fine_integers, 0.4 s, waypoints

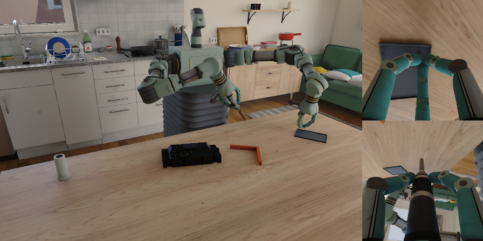R 443 -5 196, -1 58 -81, -96 22 17, 24, tips 0 -21 145, 17 9 145, -17 8 145. L 517 381 44, -20 7 -98, -92 32 21, 5, tips 0 11 147, 9 -5 147, -9 -5 147. Base. Camera 1375 -708 625, -83 38 -41, 42 91 -1
44300,-507,19633,-16188,21450,6951,2358,0,-2116,14531,1721,883,14519,-1692,834,14503,51720,38119,4372,17467,-24420,-2617,542,0,1094,14657,925,-521,14652,-922,-517,14666,0,0,0

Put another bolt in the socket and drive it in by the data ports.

44301,-506,19634,-16190,21451,6945,866,100,97,13327,-674,-884,12811,308,-566,13103,50992,38451,1772,17485,-24422,-2591,589,0,1120,14669,1002,-590,14706,-998,-587,14719,1,42,2
